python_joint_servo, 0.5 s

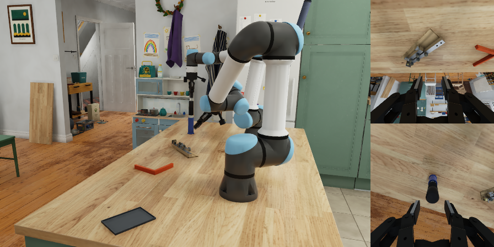R joints -21 -9 110 101 90 -41, 498 -446 272, 1 0 -100, -34 94 -1, 50. L joints 54 0 134 162 121 45, 322 36 179, 65 -2 -76, 3 100 0, 40. Camera -58 1540 522, 28 -94 -21, -96 -29 1
right.servo_j([-0.369, -0.166, 1.918, 1.762, 1.569, -0.717])
right.gripper.move(0.050)
left.servo_j([0.949, -0.001, 2.346, 2.828, 2.110, 0.779])
left.gripper.move(0.040)

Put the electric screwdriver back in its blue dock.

finish()
